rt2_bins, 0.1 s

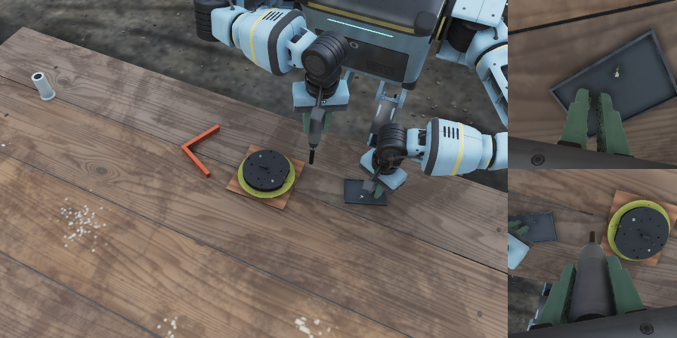R 479 9 275, 0 0 -100, 48 -88 0, 31. L 416 176 26, -1 0 -100, -41 -91 0, 10. Base. Camera 1141 199 1068, -51 -27 -82, -44 90 -3

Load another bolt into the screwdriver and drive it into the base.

0 128 128 128 128 128 128 254 128 128 126 128 128 129 232 128 128 128
